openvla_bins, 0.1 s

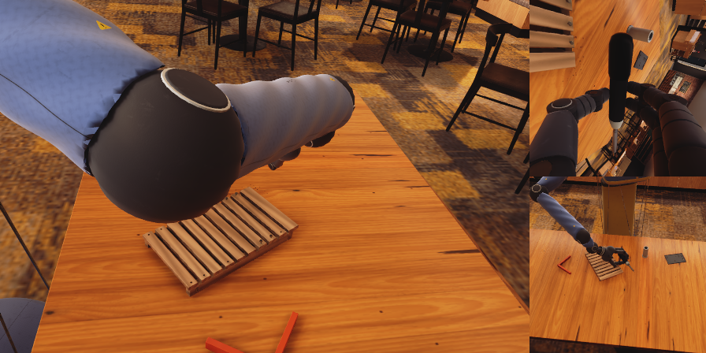R -22 -81 1032, -44 4 89, -43 -88 -17, 23, tips 0 -23 176, 15 22 178, -15 22 178. Base. Camera 708, 10 -81 -58

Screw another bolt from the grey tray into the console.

131 132 121 124 126 151 14 128 128 128 128 128 128 128 128 128 128 128 128
